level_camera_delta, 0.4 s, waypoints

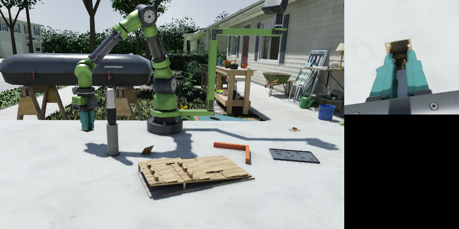R -328 288 963, -1 100 0, 57 0 82, 17. Camera 359, 0 24 97, 100 -1 0

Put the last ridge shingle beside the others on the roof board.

R507481381500549500497
